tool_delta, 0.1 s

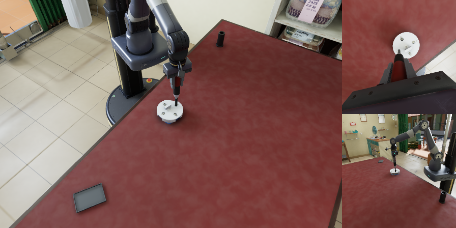R 27 783 789, 0 100 1, -90 0 -43, 31. Base. Camera 966, 0 78 62, 100 0 0

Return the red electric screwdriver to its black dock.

R500500492500500497469 B500500500
